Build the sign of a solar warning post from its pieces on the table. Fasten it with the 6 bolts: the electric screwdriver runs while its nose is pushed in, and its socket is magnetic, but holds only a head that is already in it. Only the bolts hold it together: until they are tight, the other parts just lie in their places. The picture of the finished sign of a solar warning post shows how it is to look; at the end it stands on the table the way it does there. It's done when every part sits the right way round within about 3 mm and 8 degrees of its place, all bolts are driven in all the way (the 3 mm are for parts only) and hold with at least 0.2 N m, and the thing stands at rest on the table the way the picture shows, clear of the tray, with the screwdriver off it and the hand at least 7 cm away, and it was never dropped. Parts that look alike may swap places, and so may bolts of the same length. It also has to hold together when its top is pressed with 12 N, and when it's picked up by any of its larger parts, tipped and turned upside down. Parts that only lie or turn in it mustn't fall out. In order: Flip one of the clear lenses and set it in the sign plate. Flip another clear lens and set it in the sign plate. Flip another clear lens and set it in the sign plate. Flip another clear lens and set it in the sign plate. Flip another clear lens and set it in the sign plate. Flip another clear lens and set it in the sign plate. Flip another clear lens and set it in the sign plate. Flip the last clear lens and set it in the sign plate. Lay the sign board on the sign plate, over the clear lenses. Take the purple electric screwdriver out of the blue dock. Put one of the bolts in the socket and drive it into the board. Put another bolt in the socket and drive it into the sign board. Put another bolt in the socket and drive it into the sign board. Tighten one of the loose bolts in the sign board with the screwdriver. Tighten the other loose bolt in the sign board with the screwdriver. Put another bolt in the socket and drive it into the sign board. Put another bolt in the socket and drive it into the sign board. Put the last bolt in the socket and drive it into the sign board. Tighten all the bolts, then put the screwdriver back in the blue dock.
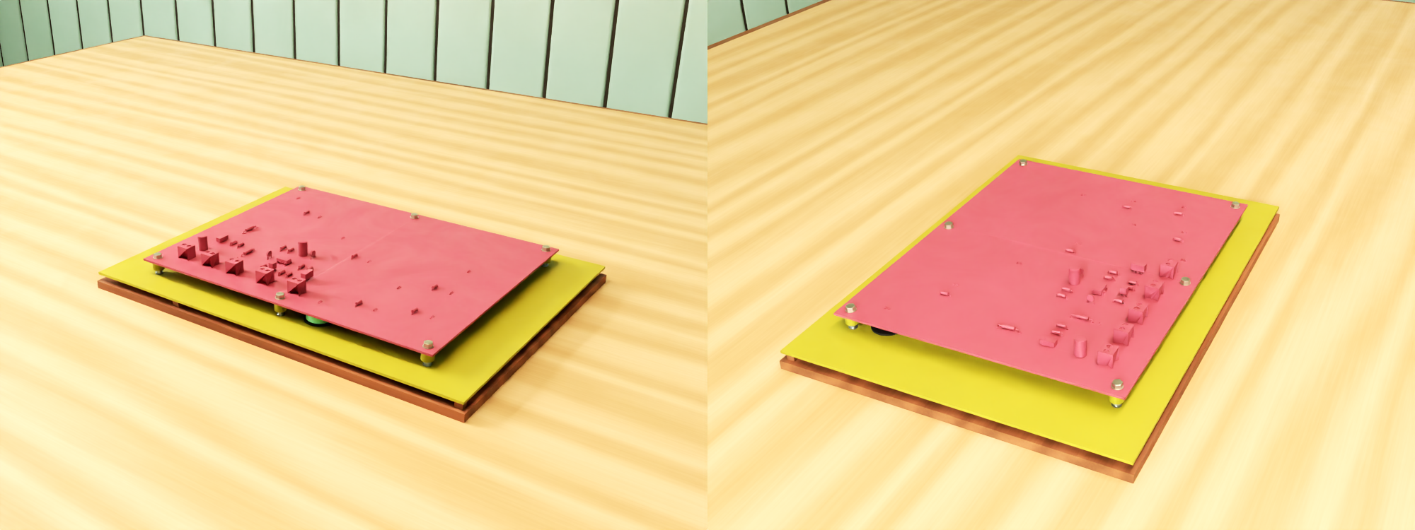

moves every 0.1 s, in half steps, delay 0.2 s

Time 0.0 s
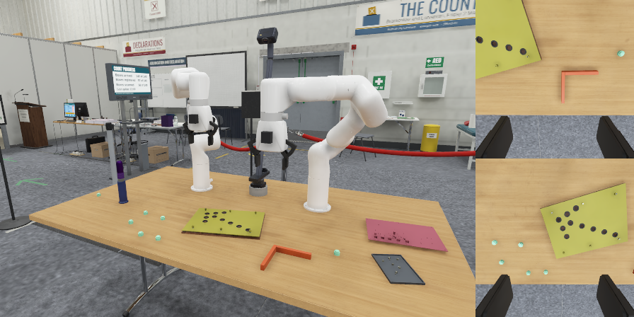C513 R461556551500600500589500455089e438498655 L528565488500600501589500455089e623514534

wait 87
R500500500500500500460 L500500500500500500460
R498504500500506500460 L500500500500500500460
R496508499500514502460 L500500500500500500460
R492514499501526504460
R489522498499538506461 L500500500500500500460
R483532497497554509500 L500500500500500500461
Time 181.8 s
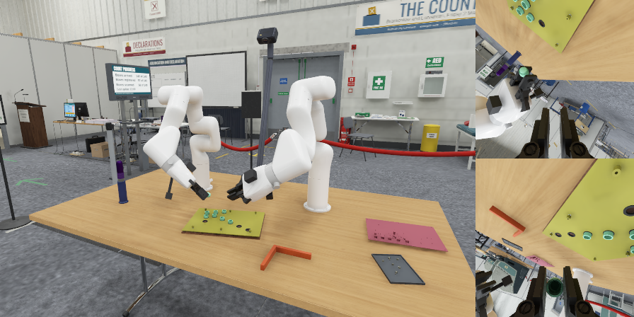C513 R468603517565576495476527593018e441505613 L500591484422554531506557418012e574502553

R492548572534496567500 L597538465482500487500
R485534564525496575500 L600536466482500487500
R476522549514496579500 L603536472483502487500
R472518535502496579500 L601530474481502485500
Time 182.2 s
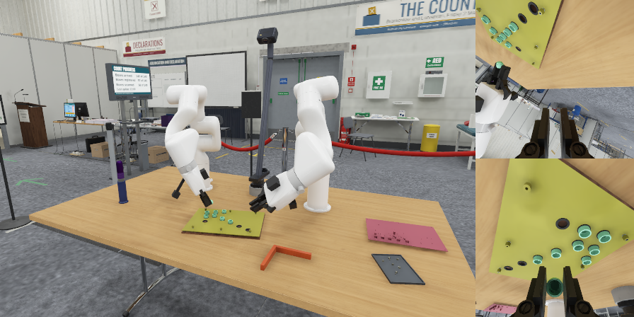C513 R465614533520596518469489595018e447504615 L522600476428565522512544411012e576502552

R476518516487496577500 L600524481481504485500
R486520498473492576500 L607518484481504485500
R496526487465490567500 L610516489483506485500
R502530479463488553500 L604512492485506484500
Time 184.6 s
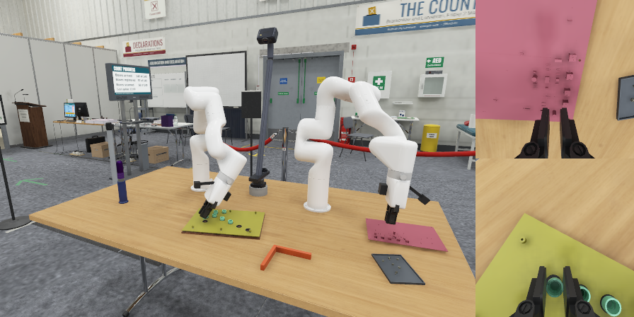C513 R463626531446582482468500595018e461506613 L643619497495600500469498405012e611499578

L516504509501506494500
L507502505
hold
hold
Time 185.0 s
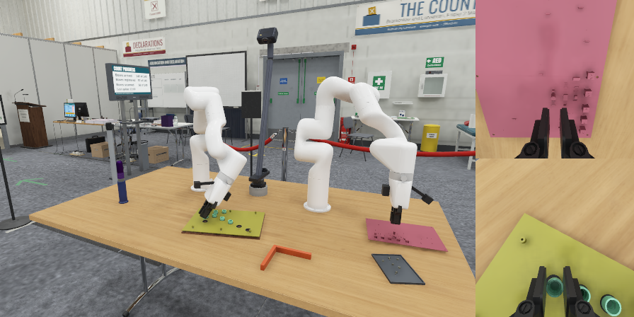C513 R463626531446582482468500595018e461506613 L647621500500600500465500406012e611499578

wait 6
R500502498
R501506496
R501508496
R500508500
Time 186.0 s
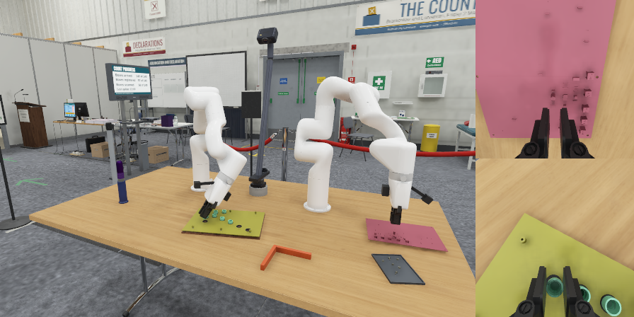C513 R463626531446582482468500595018e461507612 L647621500500600500465500406012e611499578

R500506500
R500506502
R500506500
R500504500
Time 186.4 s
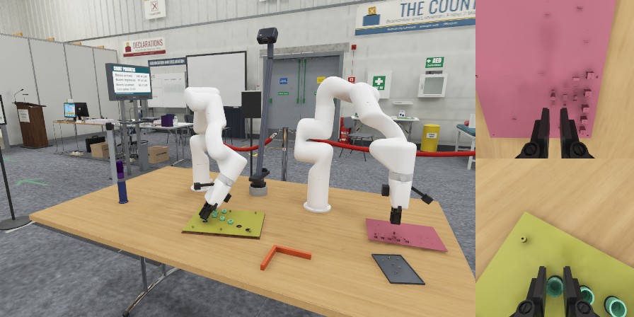C513 R463628530446582482468499595018e461507612 L647621500500600500465500406012e611499578

R500506500
R500504500
R500506500
R500500500
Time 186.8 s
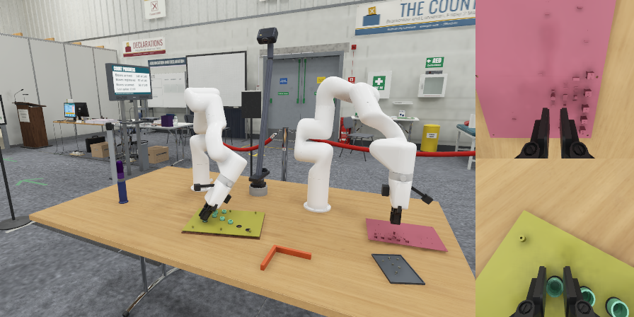C513 R463629530446582482468500595018e462507611 L647621500500600500465500406012e611499578

hold
hold
hold
hold
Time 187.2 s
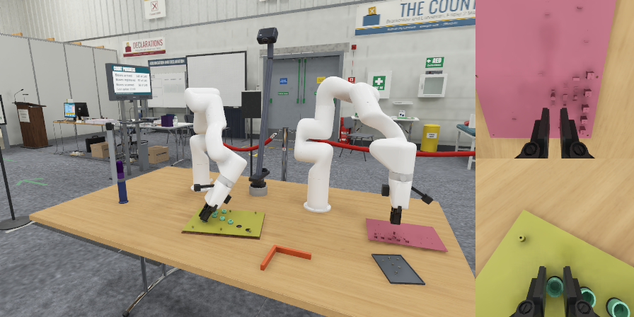C513 R463629530446582482468500595018e462507611 L647621500500600500465500406012e611499578

hold
hold
R500500500500500500514
R500500500500500500505
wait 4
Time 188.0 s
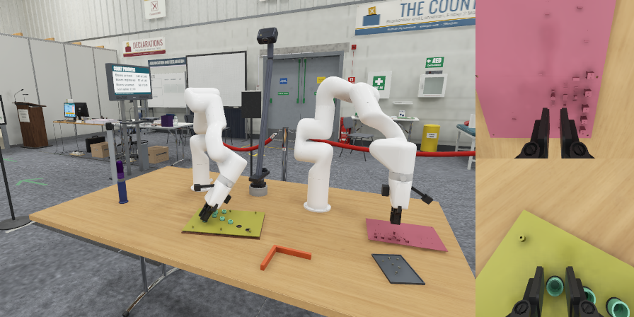C513 R463629530446582482468500595024e462507611 L647621500500600500465500406012e611499578

R500496500
R500488500
R500478500
R500474502
R500474502
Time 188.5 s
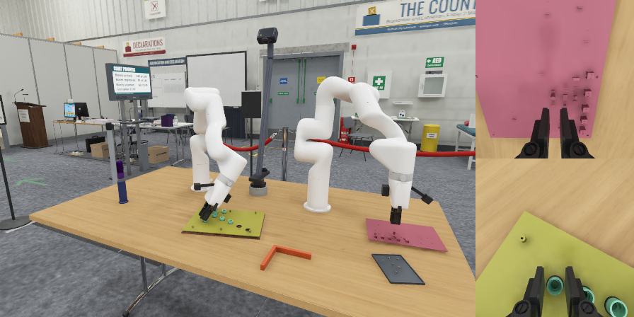C513 R463627530446582482468500595024e461507612 L647621500500600500465500406012e611499578

R500486500
hold
hold
hold
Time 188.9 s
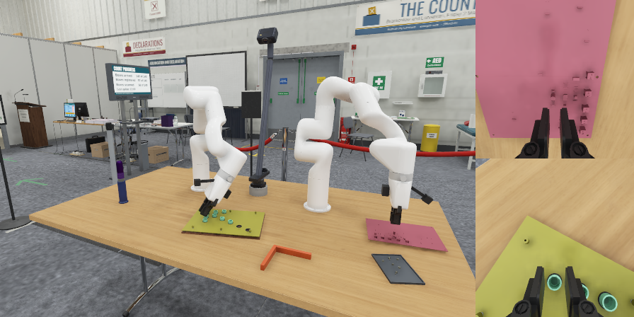C513 R463623530446582482468499595024e460505614 L647621500500600500465500406012e611499578

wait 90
L502498500
L504494497498500498500e487496496
L508490497497500496500e474494488
L508494497e464492480
L508500499499500496500e463492472
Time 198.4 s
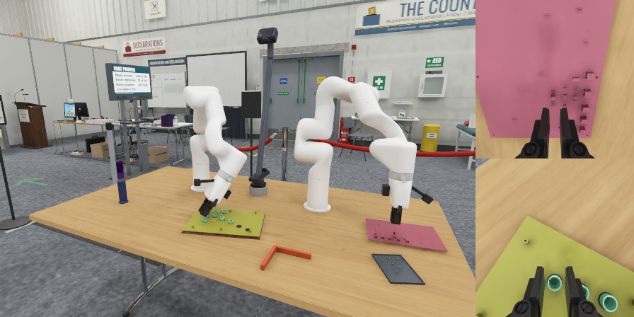C513 R463623530446582482468499595024e460505614 L648619499501600499465499406012e609498577

L504508499e466494467
L500518502502502500500e473496464
L498522502503502504500
L495524505e491500469
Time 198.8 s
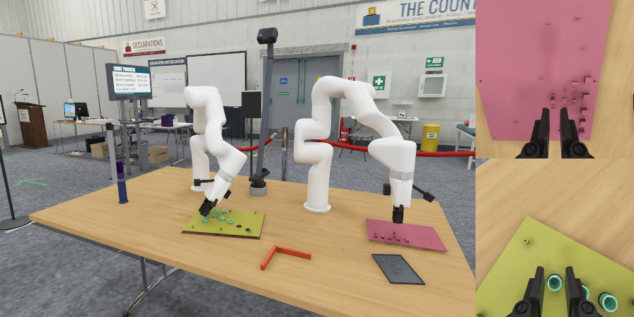C513 R463623530446582482468500595024e460505614 L649620499503600499465500406012e602497571

L497518505501500504500
L496512503
hold
hold
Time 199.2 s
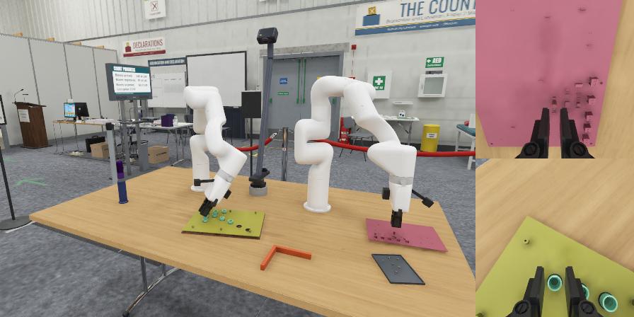C513 R463623530446582482468500595024e460505614 L648625500500600500464500407012e601497566

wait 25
L500502500
L498508500
L498514502
L498522502
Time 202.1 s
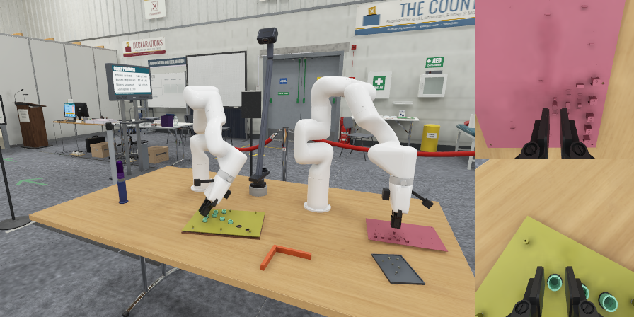C513 R463623530446582482468500595024e460505614 L648625500500600500464500407012e601498566

L500526502
L500526500
L502518500
L500510498
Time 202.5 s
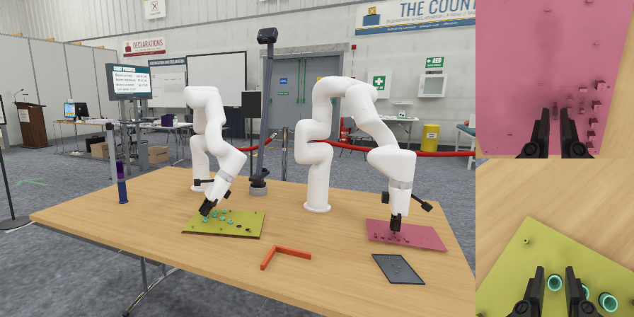C513 R463623530446582482468500595024e460505614 L648629500500600500464500407012e602498561

L500508500
hold
hold
hold
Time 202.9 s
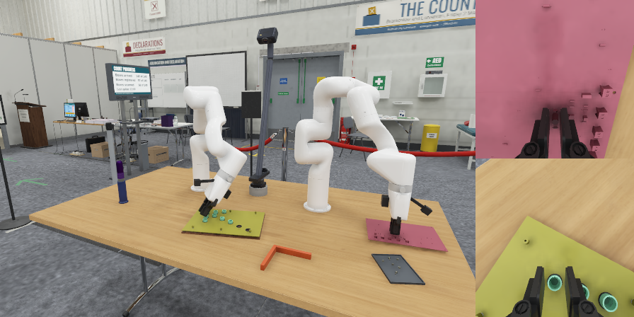C513 R463623530446582482468500595024e460505614 L648632500500600500464500407012e602499559

L500500500500500500488
hold
hold
hold
